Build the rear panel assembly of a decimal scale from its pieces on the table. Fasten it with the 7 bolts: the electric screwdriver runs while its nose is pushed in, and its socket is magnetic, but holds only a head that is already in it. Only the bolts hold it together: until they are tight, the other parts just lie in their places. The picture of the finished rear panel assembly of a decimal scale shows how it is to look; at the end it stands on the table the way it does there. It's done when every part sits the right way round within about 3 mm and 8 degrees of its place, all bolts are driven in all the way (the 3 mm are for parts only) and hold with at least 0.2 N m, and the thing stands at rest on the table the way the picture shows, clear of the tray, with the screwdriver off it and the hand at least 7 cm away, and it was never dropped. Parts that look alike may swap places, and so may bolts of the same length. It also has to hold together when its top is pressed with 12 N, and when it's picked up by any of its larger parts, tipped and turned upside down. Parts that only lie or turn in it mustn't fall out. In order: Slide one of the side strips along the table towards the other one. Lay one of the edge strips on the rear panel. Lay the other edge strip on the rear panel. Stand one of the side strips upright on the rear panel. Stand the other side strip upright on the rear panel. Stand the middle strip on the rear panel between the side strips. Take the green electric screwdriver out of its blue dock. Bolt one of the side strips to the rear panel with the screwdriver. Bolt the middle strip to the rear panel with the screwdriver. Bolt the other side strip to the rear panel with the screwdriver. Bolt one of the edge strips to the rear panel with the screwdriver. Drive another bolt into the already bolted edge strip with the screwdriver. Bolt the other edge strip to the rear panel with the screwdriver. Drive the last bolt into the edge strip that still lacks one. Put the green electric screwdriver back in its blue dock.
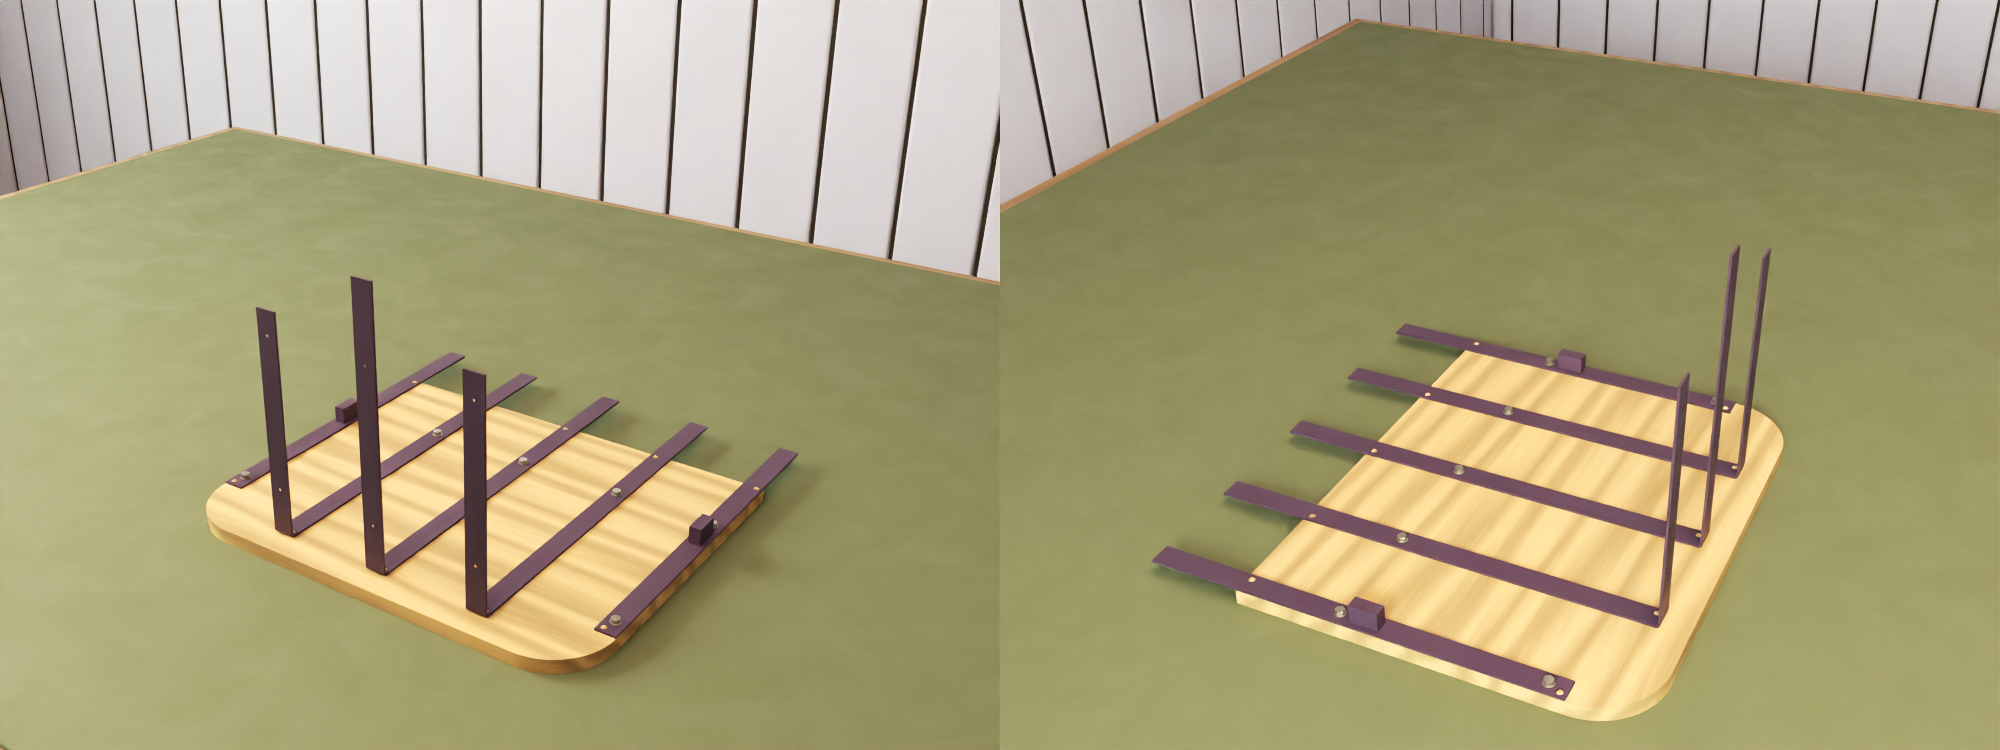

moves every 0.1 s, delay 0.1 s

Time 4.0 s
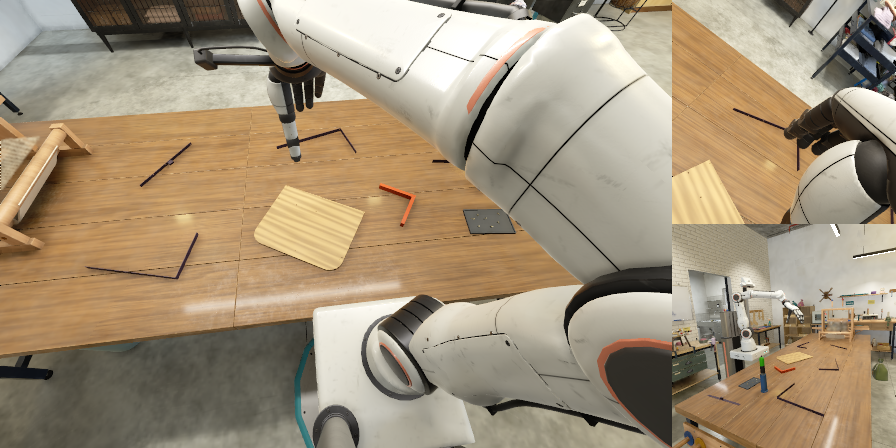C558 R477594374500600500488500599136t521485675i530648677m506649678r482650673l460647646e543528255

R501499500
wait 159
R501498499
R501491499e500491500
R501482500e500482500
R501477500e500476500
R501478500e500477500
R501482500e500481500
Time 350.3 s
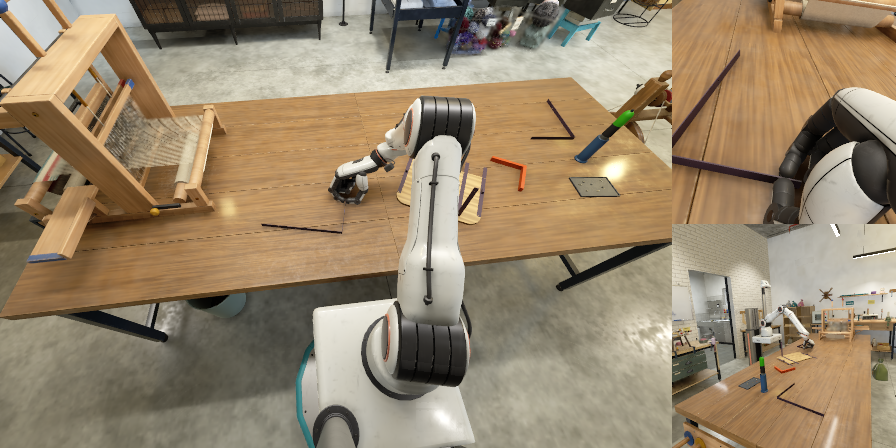C558 R510699397485590459403495525000t526554652i526578654m509562595r486558585l470557576e545575344

Rt499503501m500500496r500501496l500501497
Rt499503500i500498500m500501496l500501498
Ri500498500r499502498l500501498
Rm500502498r499502498l499501499
Rt499503500i500498499
Ri500498499r500502499
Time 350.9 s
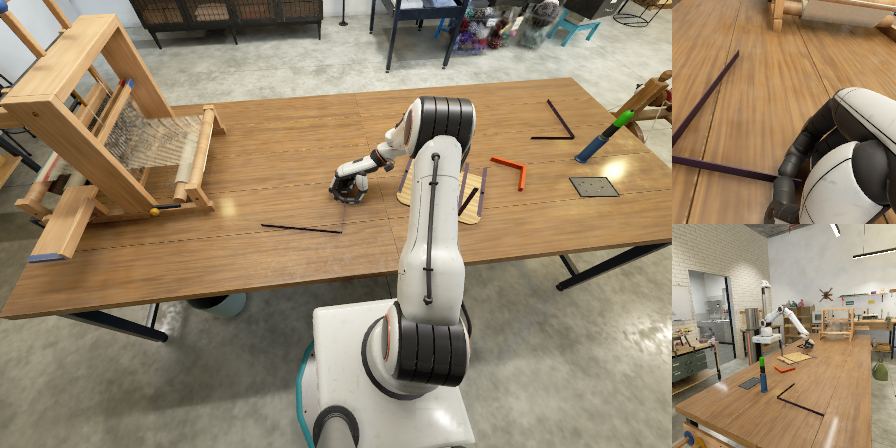C558 R510699397485590459403495525000t526557652i527576655m509564589r486561580l469559572e545575344

hold
Ri500497499
hold
R499501498t499502500i500498499
R499499498
R500499498i500499500
R500499499
R500498499t500501500
R500496499i500498499m500500501
R500492498r500500501l501500501
R500487496r500499501
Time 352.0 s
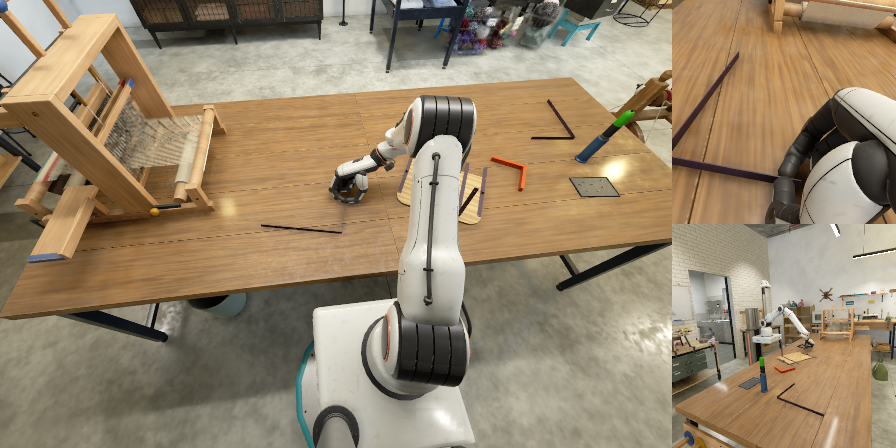C557 R507692399484590459403495526000t525557653i526576655m509564590r486561580l469559573e543568345

R500482495m500500501
R500476493
R499472489
R498469485
R497469482m500500501r500500501l501500501
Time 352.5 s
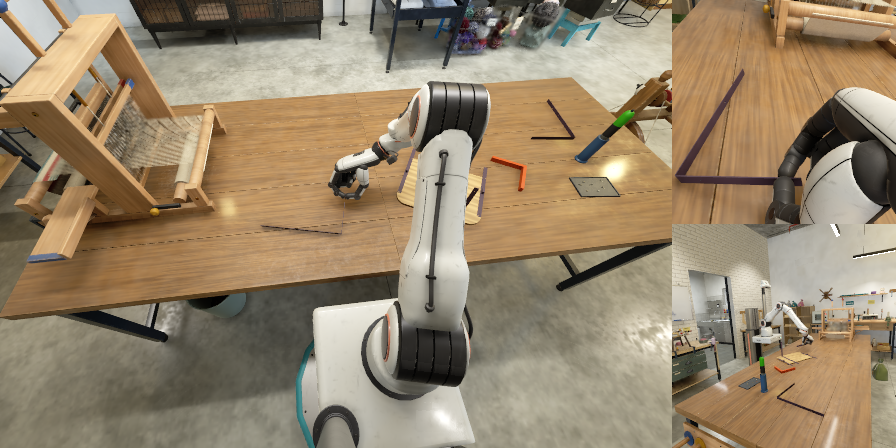C557 R507679394484590460404495526000t525557653i526576655m509564591r486560581l469559573e542557338

R497470478
R497473474t500502500i500499500
R497477471
R497481470i500499500
R497485468
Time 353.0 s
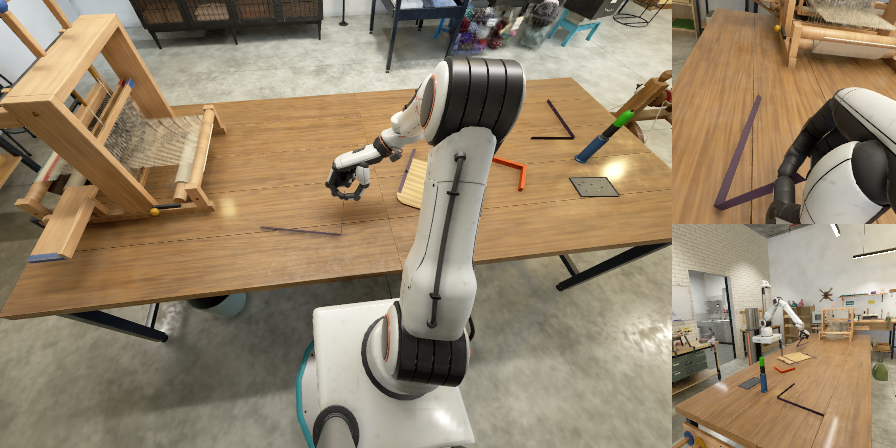C558 R507671378485590460403495526000t525558653i527576655m509564591r486560582l470559574e543549322

R497488468i500498499
R497491468
R498495471t501502499
R498498477
R498499482
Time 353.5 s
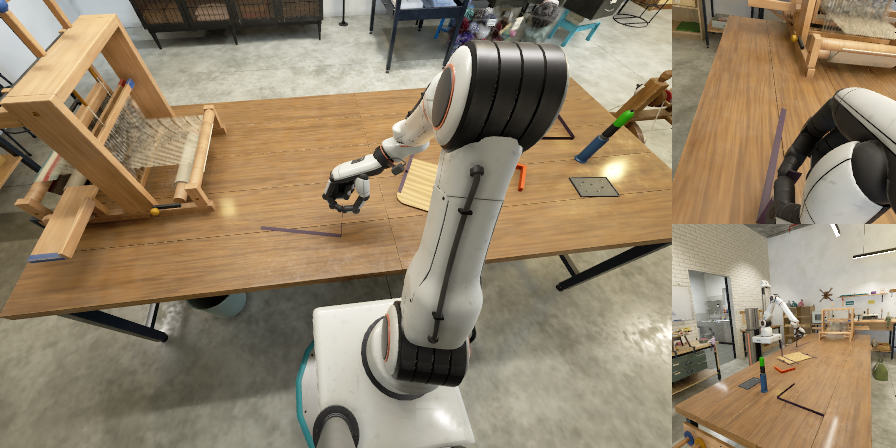C558 R506667363485590460403495526000t525558653i527576655m509564591r486560582l470559574e542541311

R499499488
R500500494t500501500i500499500
R500500497t500501500i500499500
Rt500499500i500501500
Rt500498500i500502500
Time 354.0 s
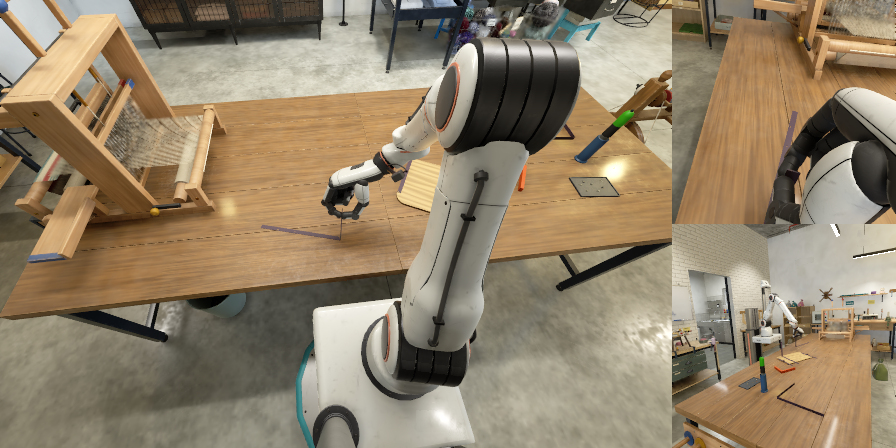C558 R506667359485590459403495525000t525558654i526576656m509564591r486560582l470559574e542540309

Rt500497500i500503500
Rt500497500i500503500
Rt500497500i500503500m500499505r500498504l500498503
Ri499502501m500499508r500498506l501497504
Rt499498501i499502501m500500508r500500505l501497505
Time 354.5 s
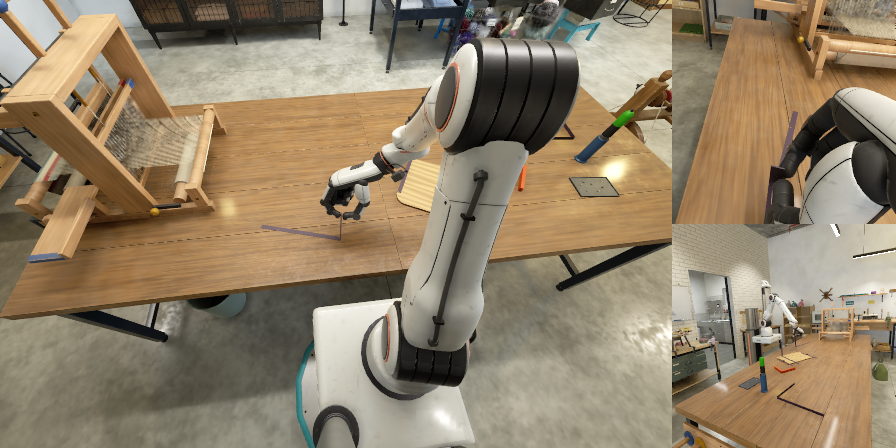C558 R506667359485590459403495525000t525553654i526580656m509563596r486559586l470557577e542540310

Rm500500503r500501505l501498504
Rm500500503r500500503
Rm499500503r500500503l500500503
Rr500499502
Rm500500503r500499502l500500502
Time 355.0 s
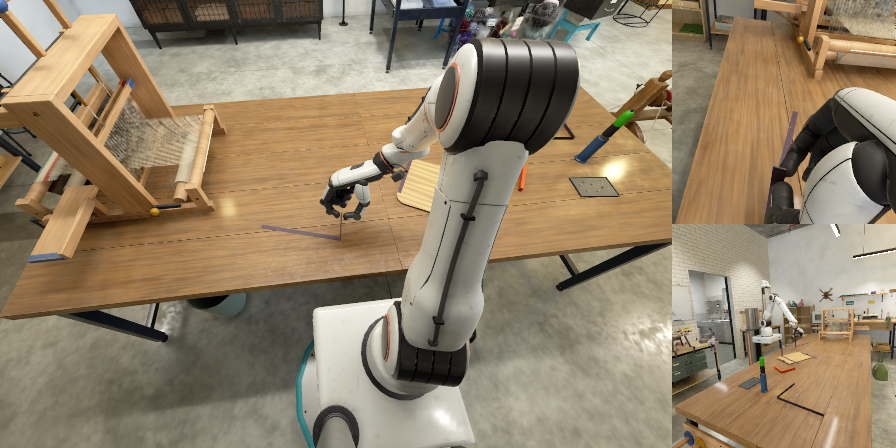C558 R506667359485590459403495525000t524552655i526582657m509562602r486559591l470555582e542540310

Rr500499502l500500502
Rm500500502r500499502
Rm500500502l500501501
hold
hold
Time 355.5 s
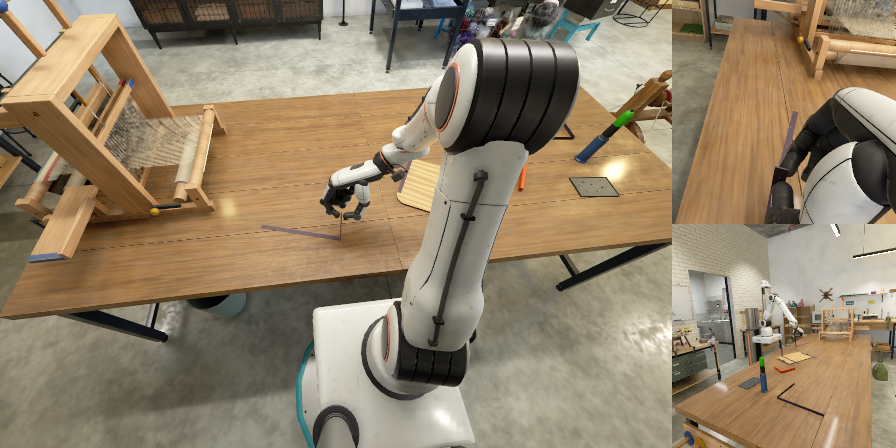C558 R506667359485590459403495525000t524552655i526582657m509562605r486557594l470555584e542540310

hold
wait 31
R500499499500501500500
R500499498500503500500
R499500496500504500500
R499500495500503500500
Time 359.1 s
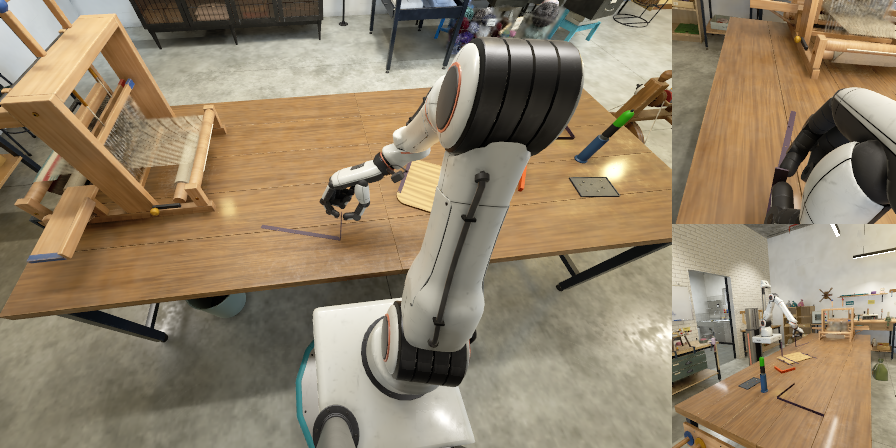C558 R505667359483590459404495529000t524552655i526582657m509562605r486557594l470556584e542539308

R499500496500502500500
R500499498501502500500
hold
hold
hold
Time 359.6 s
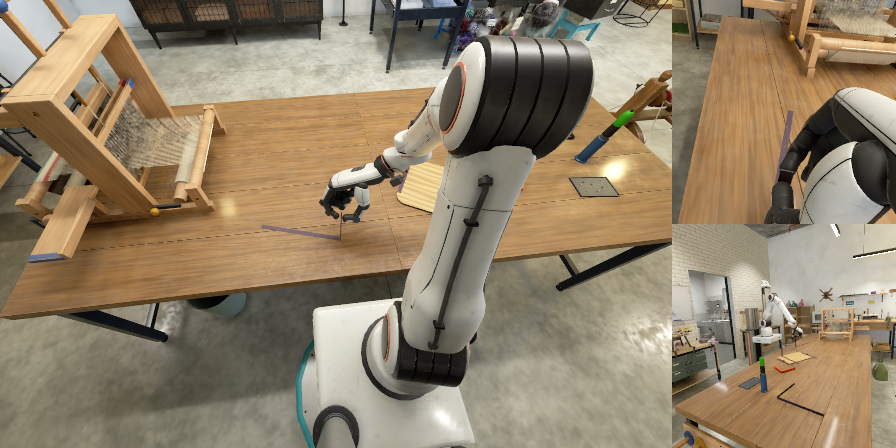C558 R505667358482590461405495531000t524552655i526582657m509562605r486557594l470556584e542538307

Rt500505500i500495500
hold
Ri501495500
Rt500499499i500499499
Rt501502498i501497498m500500499r500500499l500500499
Rt501508496i501492496m500500495r500500496l500500496
Rt502512495i502488494l501500496
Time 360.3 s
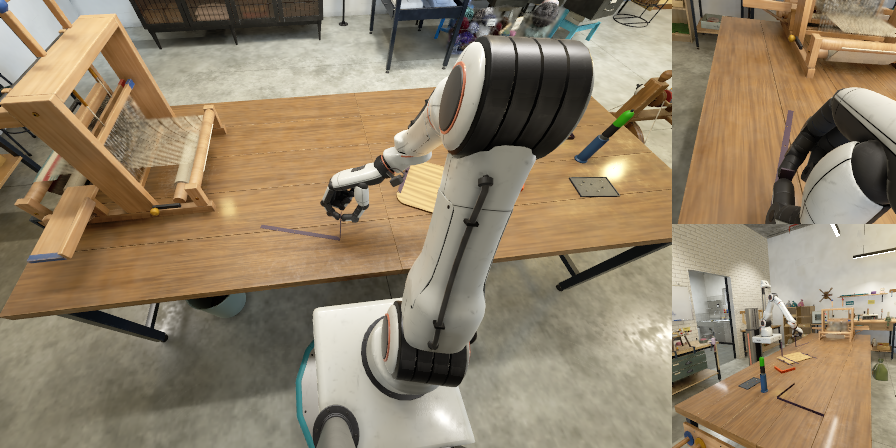C558 R505667358482590460405495531000t524556654i527577656m509562605r486557593l470556584e542538307

Rm500500495r500500496l501501496
Rt501511495m500500496r500500496l501501496
Ri502489494m500500496r500500496
Rt502511495m500500496r500501496l500501497
Rm500500496r500501496l500501497
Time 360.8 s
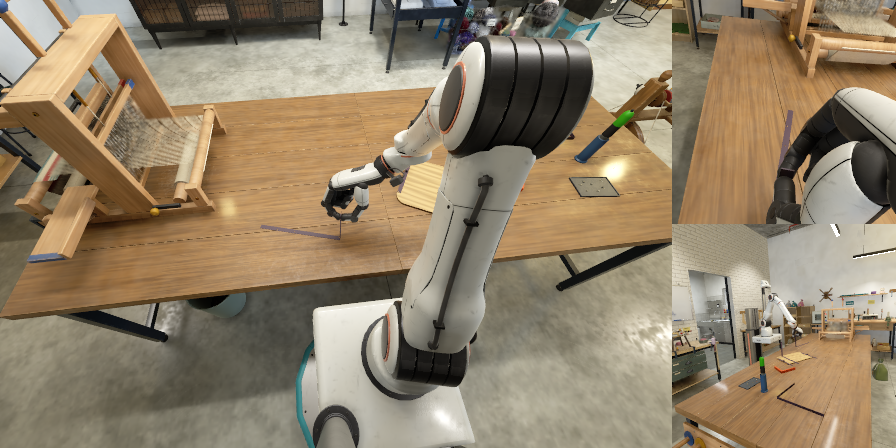C558 R505667358482590460405495531000t524558654i526575656m510562597r486557586l470557577e542538307

Rm500500496r500501496l500501497
Rm500500496r499501496l500501497
Rm500501496
Rr499502498l499501498
Rm499501498
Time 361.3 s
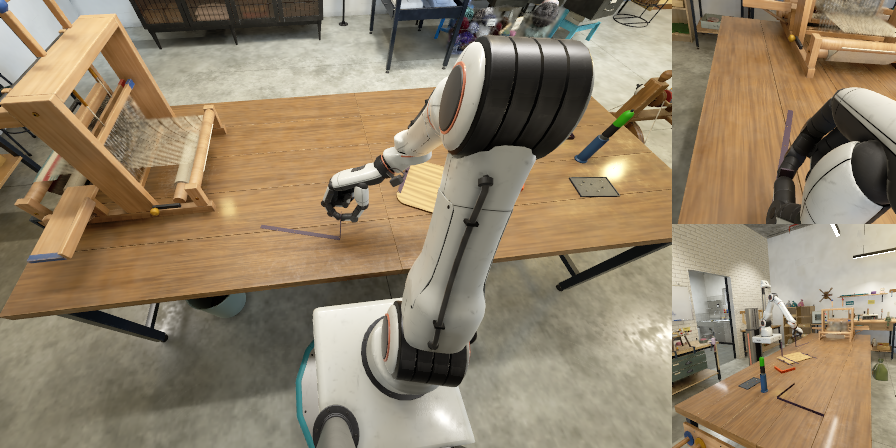C558 R505667358482590460405495531000t524558654i526575656m510563590r486559581l470559573e542538307

Rr500502499
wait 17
R500498500
R500496500
R500492500500501501500
R501489499500501502500
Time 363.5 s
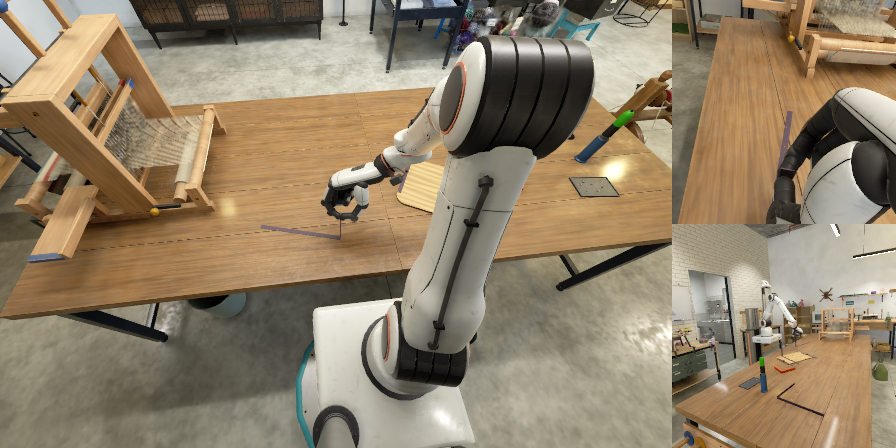C558 R505666358482590461405495532000t524558654i526575656m509564589r486561580l468559572e542538306

R501485499500502502500
R501482500500503502500
R507483502500506502500
R515486506499510501500
R521490509499514501500
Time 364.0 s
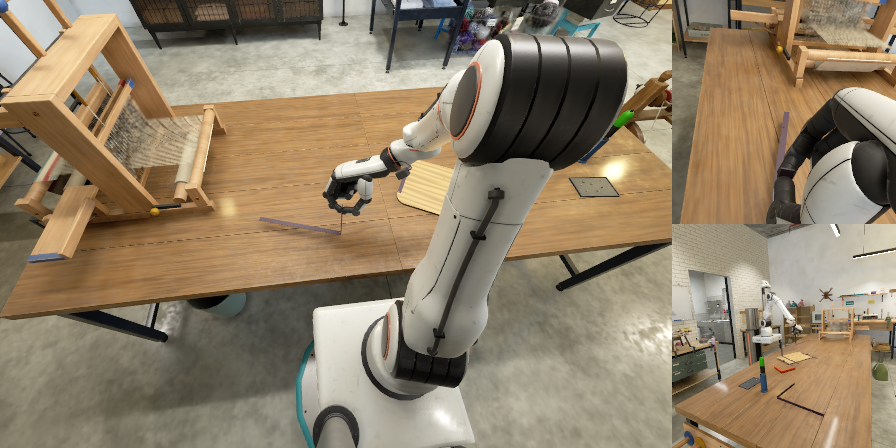C558 R508658360475589463409492541000t524558654i526575656m509564589r486561580l468559572e543535300

R524495511500517500500
R527497512500518500500
R527497512500518500500
R526497511500518500500
R526497510500518499500
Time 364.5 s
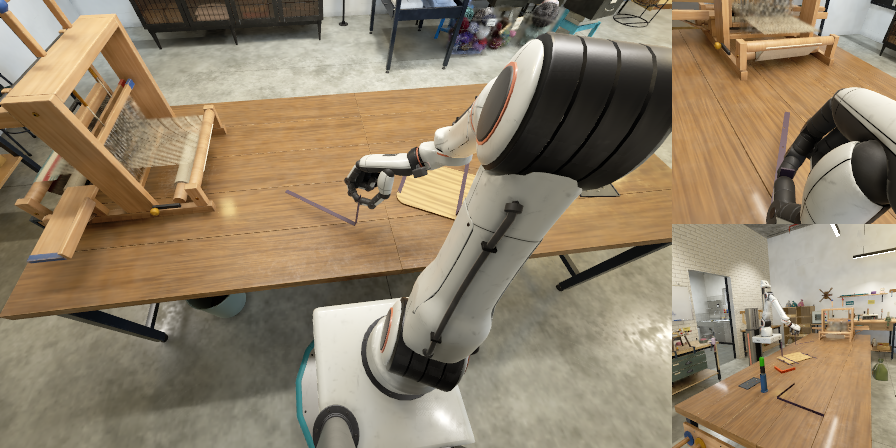C558 R521656367463589472428492569000t524558654i526575656m509564589r486561580l468559572e547533294

R527498510501517499500
R527498510501518499500
R526498511500518499500
R526497511500518499500
R526497511500518499500
